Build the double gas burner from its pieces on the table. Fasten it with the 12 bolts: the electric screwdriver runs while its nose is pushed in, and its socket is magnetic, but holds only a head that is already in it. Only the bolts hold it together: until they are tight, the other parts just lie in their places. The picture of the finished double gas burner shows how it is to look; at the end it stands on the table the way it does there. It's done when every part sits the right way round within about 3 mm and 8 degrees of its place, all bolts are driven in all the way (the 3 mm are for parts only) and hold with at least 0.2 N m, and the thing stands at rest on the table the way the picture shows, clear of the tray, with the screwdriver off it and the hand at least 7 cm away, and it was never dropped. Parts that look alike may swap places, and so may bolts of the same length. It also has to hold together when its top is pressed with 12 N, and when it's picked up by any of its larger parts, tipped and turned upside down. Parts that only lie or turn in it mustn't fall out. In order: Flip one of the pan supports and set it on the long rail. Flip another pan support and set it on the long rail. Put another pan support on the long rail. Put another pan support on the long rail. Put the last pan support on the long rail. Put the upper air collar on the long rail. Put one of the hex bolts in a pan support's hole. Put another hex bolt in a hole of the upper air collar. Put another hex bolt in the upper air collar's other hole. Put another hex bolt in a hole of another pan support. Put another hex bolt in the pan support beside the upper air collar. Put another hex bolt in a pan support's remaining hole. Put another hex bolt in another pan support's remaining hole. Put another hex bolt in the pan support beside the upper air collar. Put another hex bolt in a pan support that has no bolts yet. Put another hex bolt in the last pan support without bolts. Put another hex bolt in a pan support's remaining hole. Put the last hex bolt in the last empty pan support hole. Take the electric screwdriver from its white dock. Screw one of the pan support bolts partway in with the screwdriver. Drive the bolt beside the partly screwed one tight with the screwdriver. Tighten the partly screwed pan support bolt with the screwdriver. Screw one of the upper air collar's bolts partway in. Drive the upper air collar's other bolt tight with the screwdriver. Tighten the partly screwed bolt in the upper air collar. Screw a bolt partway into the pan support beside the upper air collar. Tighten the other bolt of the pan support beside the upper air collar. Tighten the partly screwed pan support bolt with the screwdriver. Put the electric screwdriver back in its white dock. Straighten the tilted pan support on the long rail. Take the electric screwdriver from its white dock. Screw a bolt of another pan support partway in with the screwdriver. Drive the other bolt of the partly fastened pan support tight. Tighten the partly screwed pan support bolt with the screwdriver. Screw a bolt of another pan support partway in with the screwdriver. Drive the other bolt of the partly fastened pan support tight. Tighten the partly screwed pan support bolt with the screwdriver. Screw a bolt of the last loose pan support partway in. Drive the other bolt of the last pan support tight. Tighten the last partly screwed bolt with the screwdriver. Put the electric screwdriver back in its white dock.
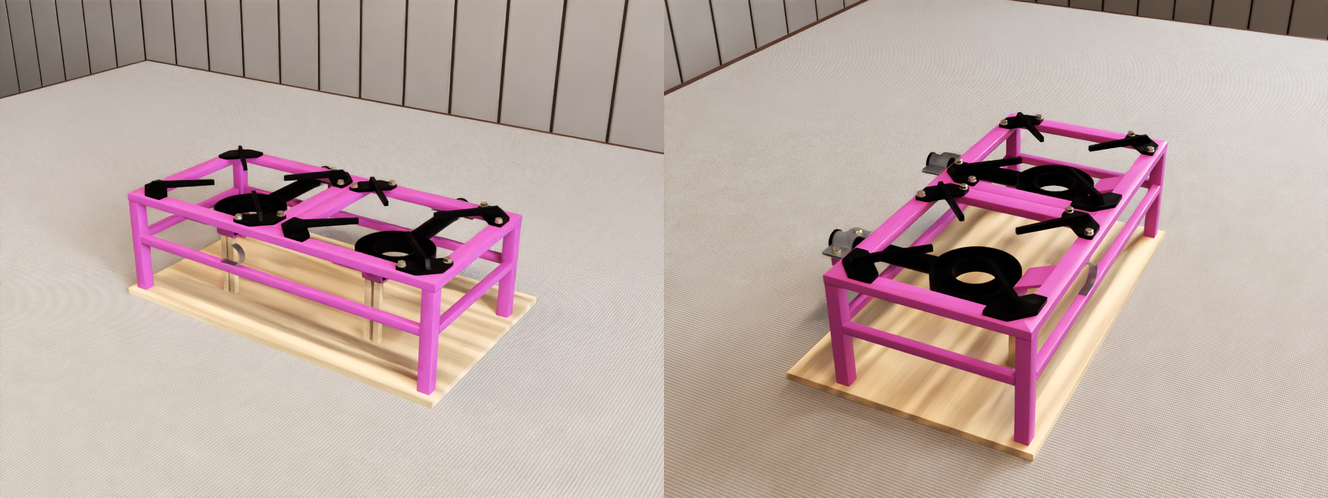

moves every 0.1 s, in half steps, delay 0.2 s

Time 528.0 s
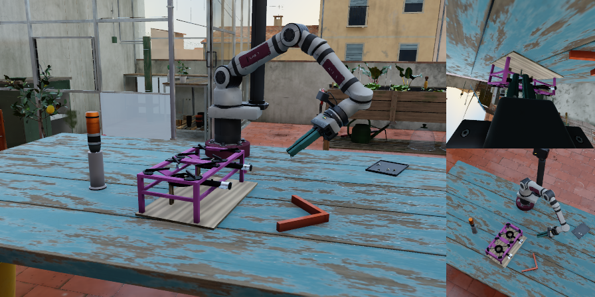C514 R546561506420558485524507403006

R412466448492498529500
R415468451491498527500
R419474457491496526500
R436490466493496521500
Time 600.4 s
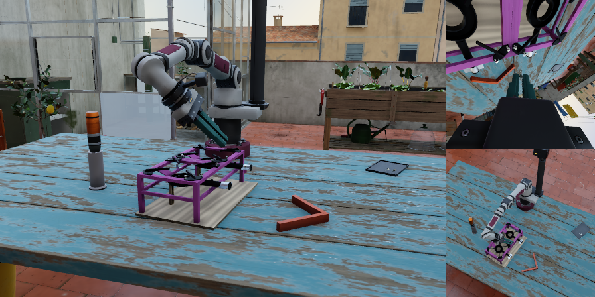C514 R502546476569570520527451583006

R408472483476522480500
R404476486469520480500
R405488488462520478500
R409502489457520475500
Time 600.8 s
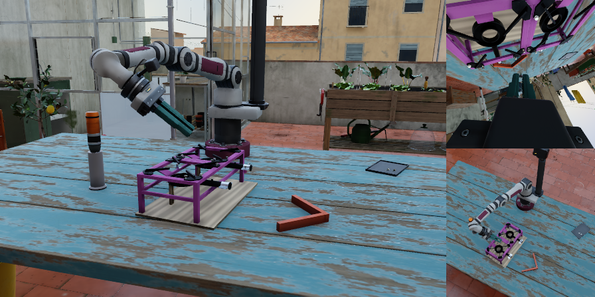C514 R481539472579562496535461585006

R421514487453522474500
R433524484454524478500
R442542479458532483500
R452556478465536487500
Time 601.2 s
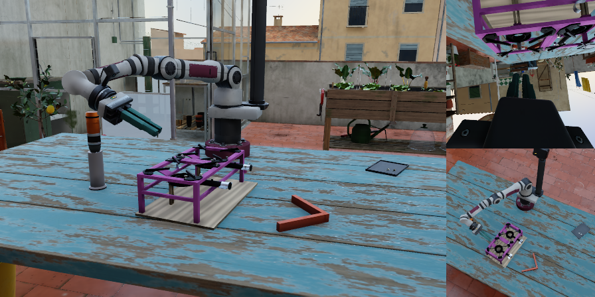C514 R463540470585540466543483589006

R466556485477532494500
R500500500499500498500
hold
R502502499500500500500
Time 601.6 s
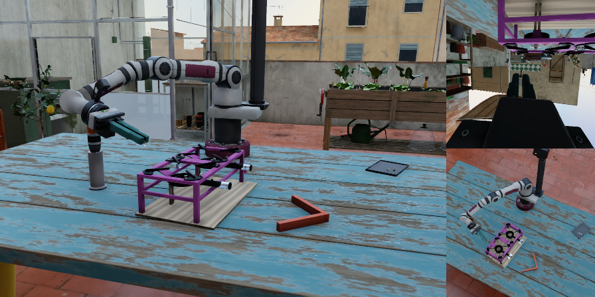C514 R457544467582529451552494585006

hold
hold
hold
hold
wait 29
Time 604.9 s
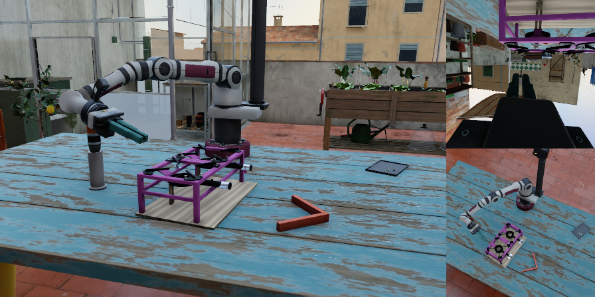C514 R456543467582528451553495585006

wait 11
R504500499
R502486501
R502466501
R502444499
R501434498501504502500
R505458488504520505500
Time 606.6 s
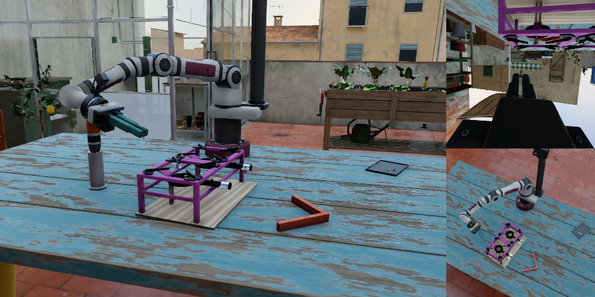C514 R456538467582528451553494585006

R509490481505538509500
R510518485503548510500
R507534496498550507500
R505548509491548505500
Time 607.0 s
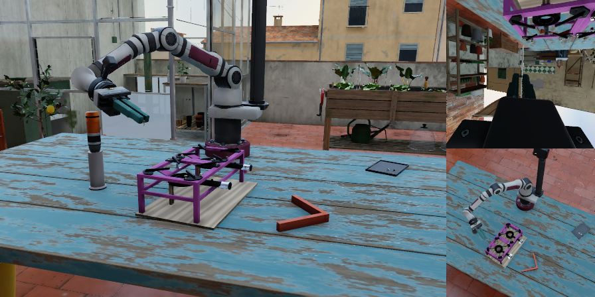C514 R458531464569532436569496572006

R501556516485544500500
R495560520484540494500
R492560521485534490500
R492552515494522493500
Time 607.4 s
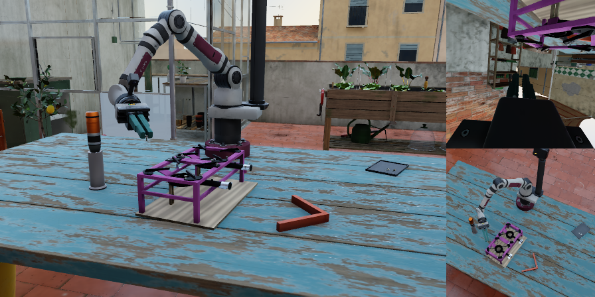C514 R458542466542526413590502544006

R493544504503510497500
R498526499506504498500
hold
R500500500502500499500
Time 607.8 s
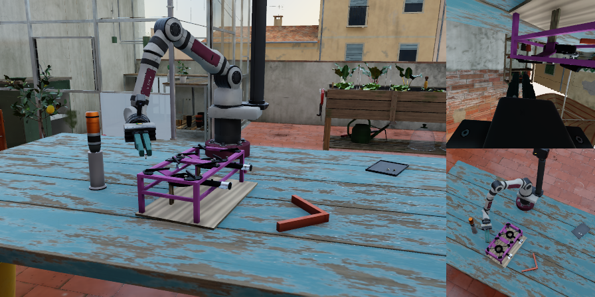C514 R456553469530521407595499531006

hold
hold
hold
R500500500
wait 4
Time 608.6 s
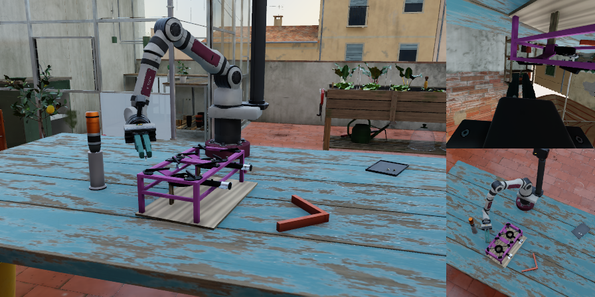C514 R457553469530523407595498530006

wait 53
R501500496
R505502482
R507504473
R508504477
R506502484
R504502486
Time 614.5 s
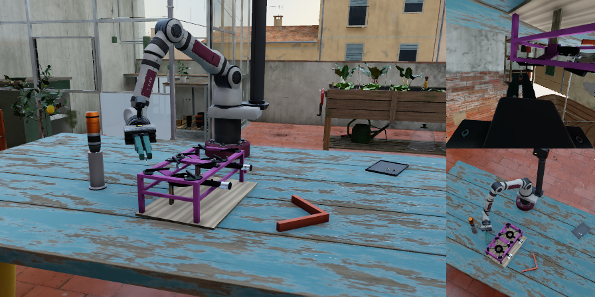C514 R457554465530522407595498531006

R505506488
R504512493
R501514496
R499508498
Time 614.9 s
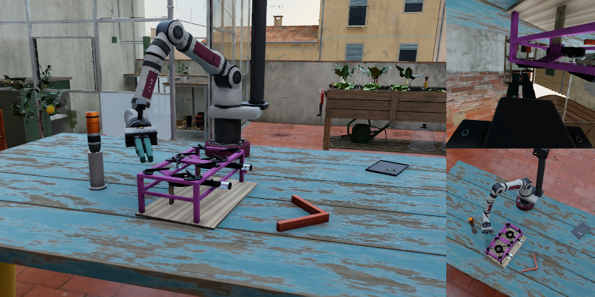C514 R458554462530522407595498530006

hold
hold
hold
hold
hold
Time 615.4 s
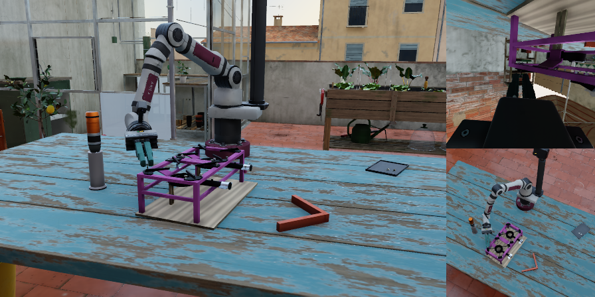C514 R459556461530522407595498530006

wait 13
R498500501
hold
hold
hold
hold
hold
hold
R500504500
R500506500
R500504500
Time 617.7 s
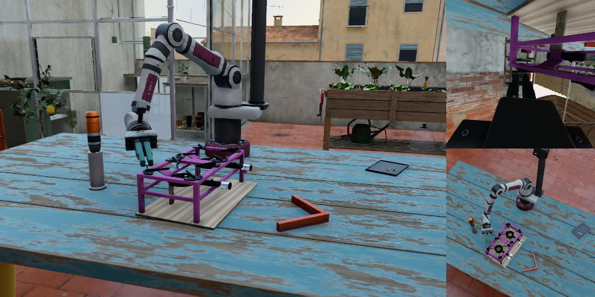C514 R459556462530522407595498530006

hold
hold
hold
hold
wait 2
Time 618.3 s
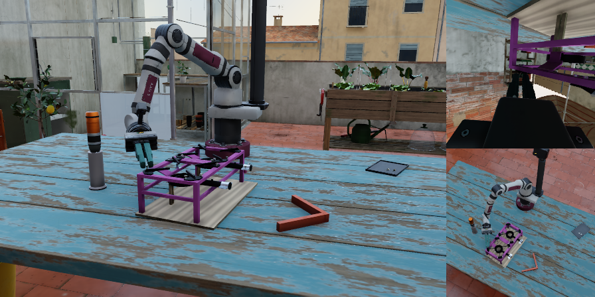C514 R459557462530522407595498530006

hold
hold
hold
hold
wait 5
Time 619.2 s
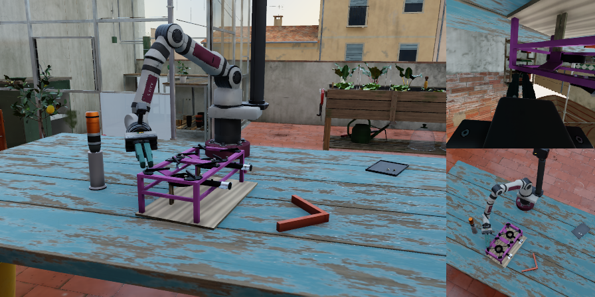C514 R459557462530522407595498530006

R500502500
R502502499
R501502498
hold
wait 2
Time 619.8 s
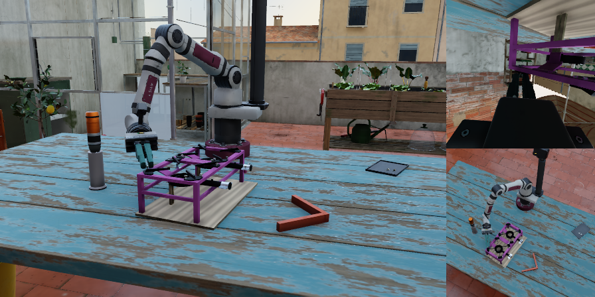C514 R459557461530522407595498530006

hold
R500500500500500500514
R500500500500500500505
hold
hold
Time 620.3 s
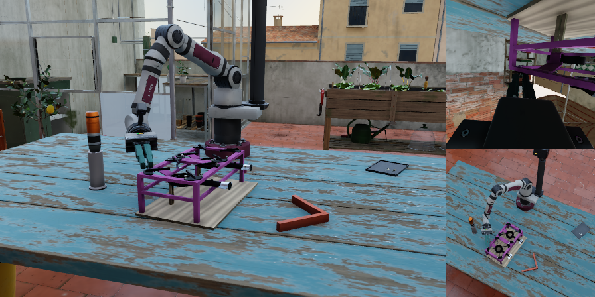C514 R459558461530522407595498530006

hold
hold
hold
hold
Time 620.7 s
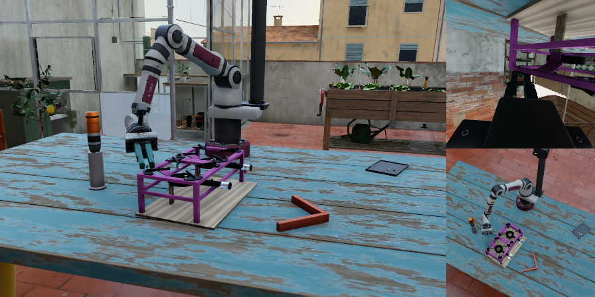C514 R459558461530522407595498530011

hold
hold
hold
hold
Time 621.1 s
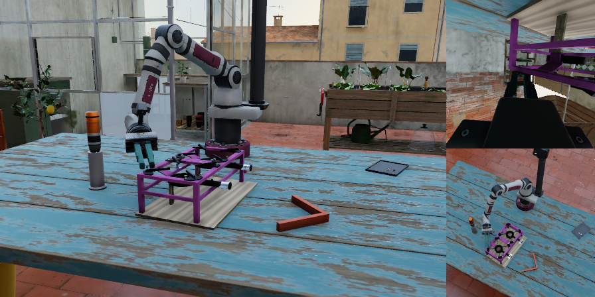C514 R459558461530522407595498530011

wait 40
R501490502
R505468503500498500500
R524458512504492501503
R560466527507480504500
R586480540510472505500
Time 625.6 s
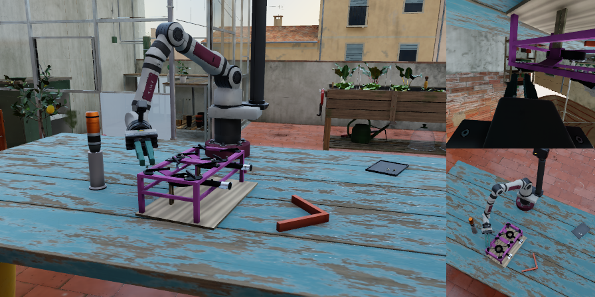C514 R459554462530523407595498531011

R596494545514470506500
R599500547515470508500
R595504548515470508500
R595506548515470508500
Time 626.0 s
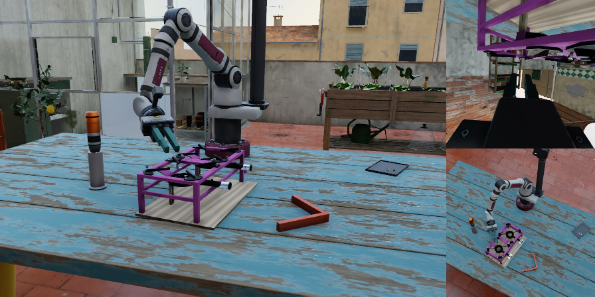C514 R475550469544531416589499546014

R597506549515470510500
R601508546516472512500
R603512539516474514500
R601514533517474516500
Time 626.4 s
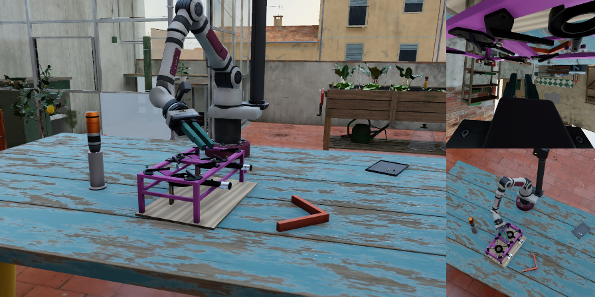C514 R496550479557544430578499563014

R601514533518476518500
R603514533516476518500
R602516531514476519500
R601518527514474519500
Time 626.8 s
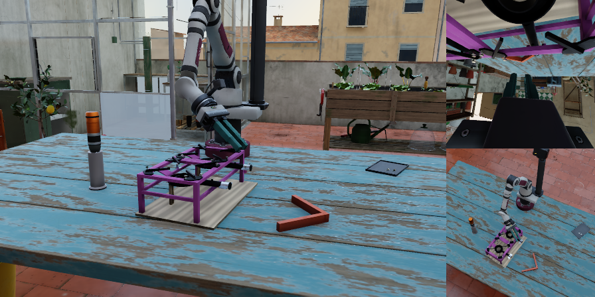C514 R518553487561559447566500575014

R600518523513472517500
R598518524511470518500
R600518530509468516500
R602520535508466514500
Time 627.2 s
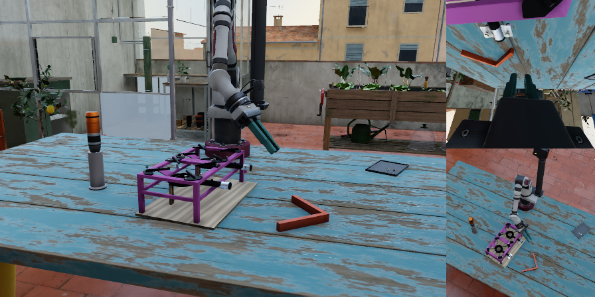C514 R540557492560572465551500586014

R603522539506464515500
R602524544506462515500
R600524544504464515500
R598524545504466515500
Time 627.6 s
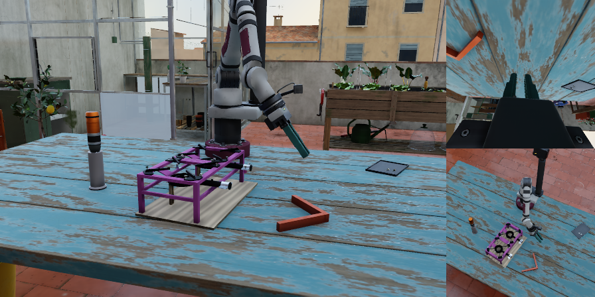C514 R562561500556581484528499596014

R598524545504466513500
R596524545502466514500
R592520544501468516500
R589516547499470517500
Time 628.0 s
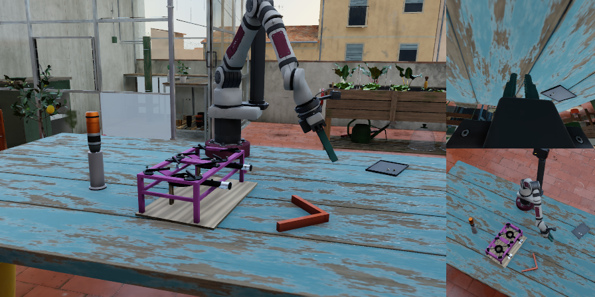C514 R584567509547588501503498600014

R590516551496470516500
R588516554494470514500
R586514554490470515500
R584514555485470515500
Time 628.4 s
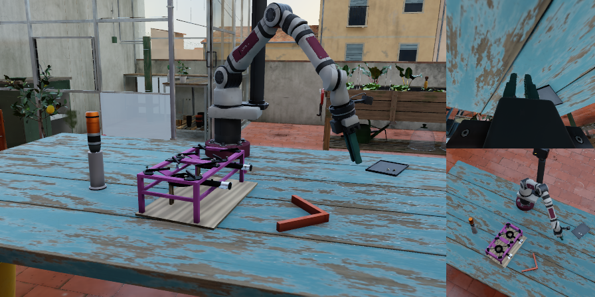C514 R604571519533594509480497598014

R585514557483470513500
R584514555481470512500
R580512554477472509500
R568512547479476506500
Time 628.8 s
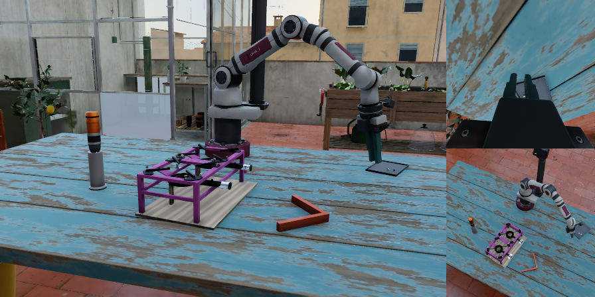C514 R622574531519598506458503591014

R552516537482482503500
R536514523490488501500
R517508510
R505502503
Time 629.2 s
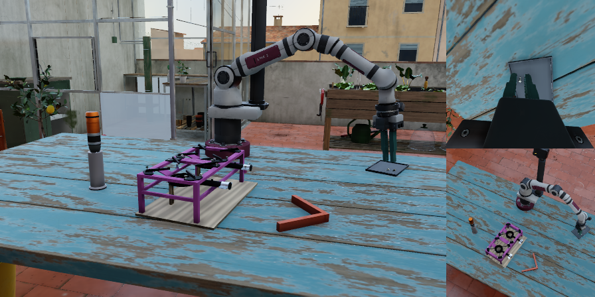C514 R635576540513599495444511582014

hold
hold
hold
hold
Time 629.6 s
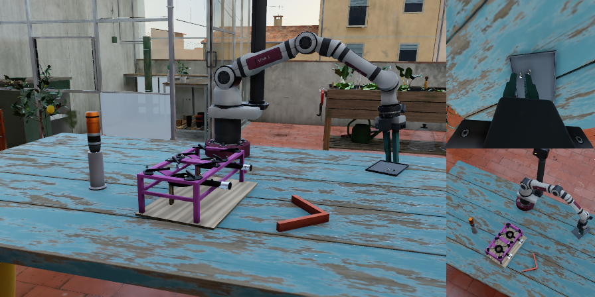C514 R638577542513599493441514579014

hold
R500500500498500501500
hold
R500500500500500500500
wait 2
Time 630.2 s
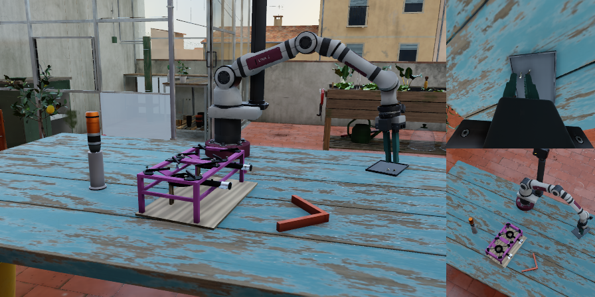C514 R638577542513599492441514579014

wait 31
R501502502
R507510504
R513516509
R515516508
R514512504
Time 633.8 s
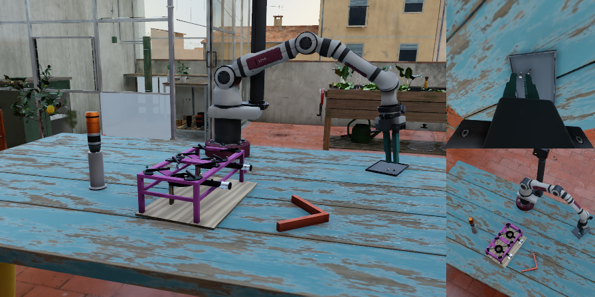C514 R639578543513599492441514579014

R511514503
R509516504
R505516503
R502514499
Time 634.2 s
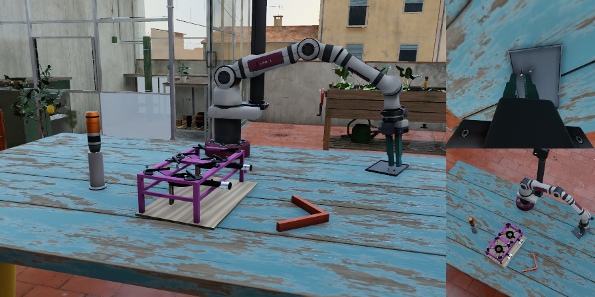C514 R642582544513599492441514579014

hold
hold
hold
hold
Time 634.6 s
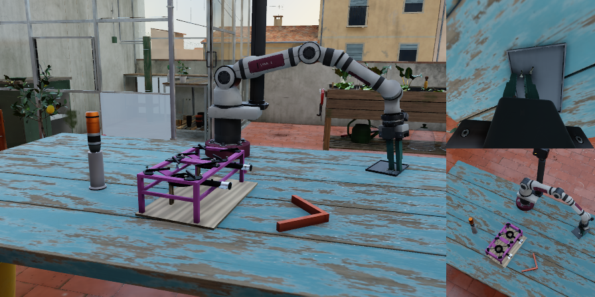C514 R643584544513599492441514579014

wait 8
R500502500
R500504500
R500506500500502500486
hold
hold
hold
hold
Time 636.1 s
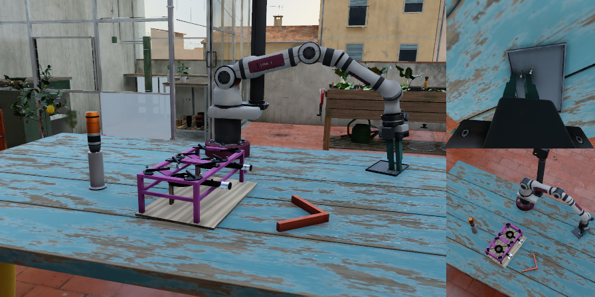C514 R643585544513599492441514580014

hold
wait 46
R498496499
R493476496502500499500
R476458490510504499500
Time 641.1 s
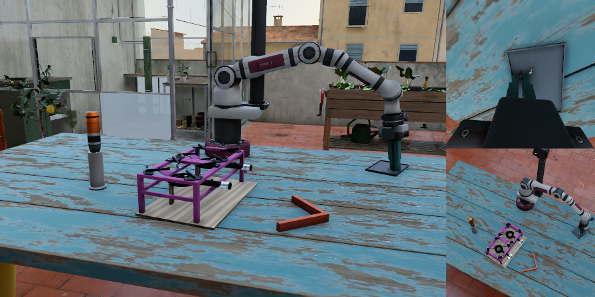C514 R643585544513599492441514580006

R444460479523512502500
R418470469532518501500
R409480466535520498500
R406486469536520496500
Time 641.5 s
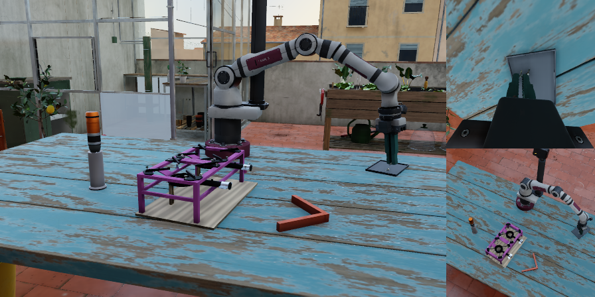C514 R636578542514599500445508583006

R404488476535520492500
R403486480532520489500
R403482480530520487500
R405480481527518484500
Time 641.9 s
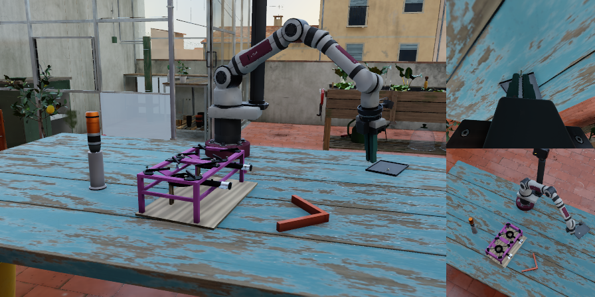C514 R616574535521595523458488590006

R409482480522516481500
R408482478517518480500
R405480475513520480500
R403478474508520479500
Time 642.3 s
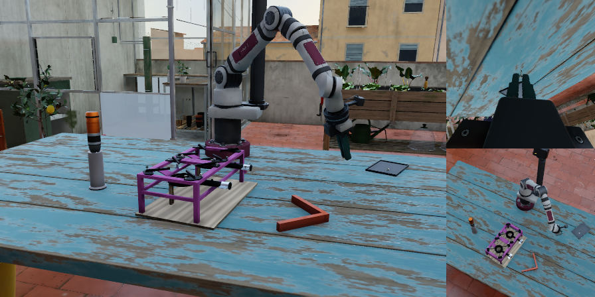C514 R595570531537586536468475592006

R405478475505522482500
R408478476503524482500
R405480481501524483500
R403480482499526484500
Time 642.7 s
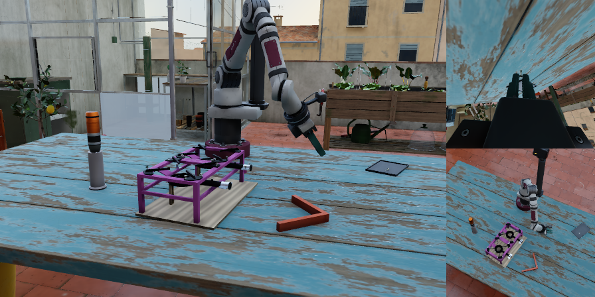C514 R575565525557576533480474594006

R403476482497526482500
R403472480497524482500
R401468481497522482500
R401468483496520480500
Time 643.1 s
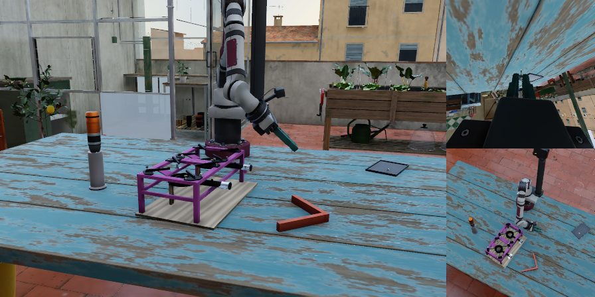C514 R554560521572566519496477597006

R402470484494516479500
R402472484494516479500
R401476483494516479500
R401482481494514479500
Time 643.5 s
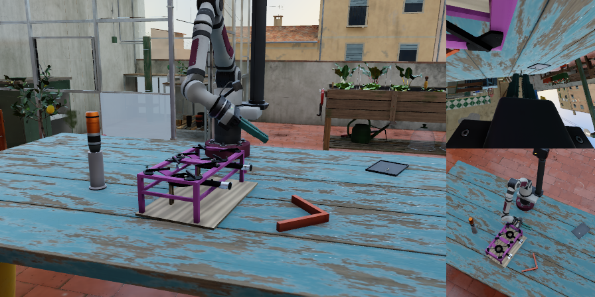C514 R532553517584555505508480598006

R398490479492516479500
R398496477491520482500
R399498475489522482500
R400500470487524483500
